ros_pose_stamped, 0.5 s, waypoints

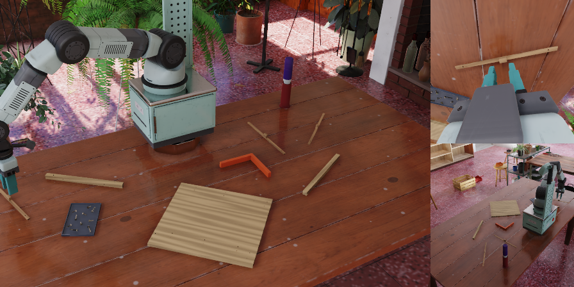R 81 -608 50, -1 0 -100, -97 -24 1, 30. Camera 1553 -698 1068, -73 42 -54, 48 88 2
pose: {position: {x: 0.0813, y: -0.6083, z: 0.0498}, orientation: {x: 0.788, y: -0.616, z: -0.003, w: 0.002}}
gripper: {position: 0.0299}

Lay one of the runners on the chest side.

pose: {position: {x: 0.0804, y: -0.6187, z: 0.0191}, orientation: {x: 0.791, y: -0.612, z: -0.003, w: 0.002}}
